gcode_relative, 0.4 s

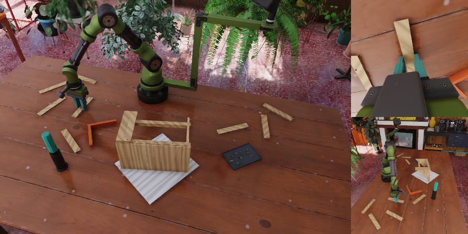R 210 -315 16, 1 1 -100, 7 100 1, 26. Camera 1028 377 887, -70 -17 -70, -25 97 2

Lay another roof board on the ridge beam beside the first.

G91 G1 X2.3 Y1.3 Z36.9 A0.0 B0.0 C0.5 S19.9
